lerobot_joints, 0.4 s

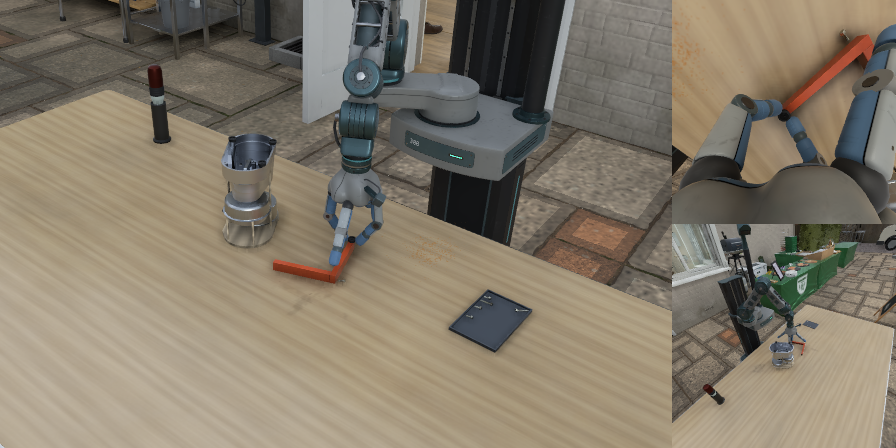R joints 57 -84 34 116 0 28 98, 472 24 33, 4 2 -100, 32 -95 0, 15, tips 0 -17 158, 124 0 138, 0 17 158, -124 0 138. Torso joints 576. Base. Camera 1530 742 888, -68 -49 -54, -60 80 3
{"j1.pos": 57.4, "j2.pos": -84.2, "j3.pos": 34.1, "j4.pos": 115.8, "j5.pos": 0.0, "j6.pos": 27.7, "j7.pos": 98.1, "grip.pos": 9, "thumb_x.pos": 0.0, "thumb_y.pos": -16.6, "thumb_z.pos": 157.9, "index_x.pos": 123.7, "index_y.pos": 0.0, "index_z.pos": 138.4, "middle_x.pos": 0.0, "middle_y.pos": 17.3, "middle_z.pos": 158.0, "ring_x.pos": -123.7, "ring_y.pos": 0.0, "ring_z.pos": 138.4, "t1.pos": 575.5, "forward.pos": 0.0, "left.pos": 0.0, "turn_left.pos": 0.0}

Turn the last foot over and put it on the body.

{"j1.pos": 57.3, "j2.pos": -84.2, "j3.pos": 33.4, "j4.pos": 116.0, "j5.pos": 0.0, "j6.pos": 28.3, "j7.pos": 98.1, "grip.pos": 8, "thumb_x.pos": 0.0, "thumb_y.pos": -16.2, "thumb_z.pos": 156.6, "index_x.pos": 121.7, "index_y.pos": 0.0, "index_z.pos": 140.4, "middle_x.pos": 0.0, "middle_y.pos": 15.6, "middle_z.pos": 156.7, "ring_x.pos": -121.7, "ring_y.pos": 0.0, "ring_z.pos": 140.4, "t1.pos": 575.5, "forward.pos": 0.0, "left.pos": 0.0, "turn_left.pos": 0.0}
